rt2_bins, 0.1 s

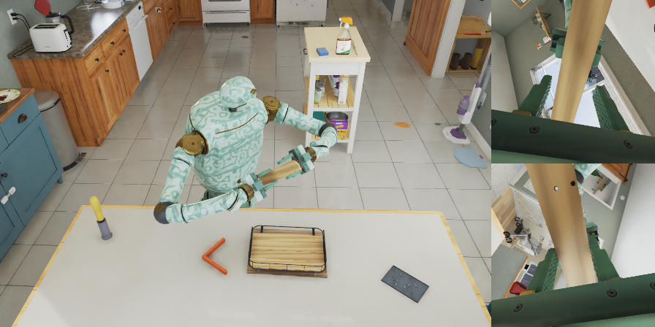R 473 -97 296, 0 100 0, -70 0 71, 44. L 499 -45 321, 0 -100 0, 71 0 -71, 59. Base. Camera 1362 -961 1305, -62 51 -60, 66 75 -4

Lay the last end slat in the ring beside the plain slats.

0 128 128 128 128 128 128 164 127 122 129 130 129 128 119 128 128 128
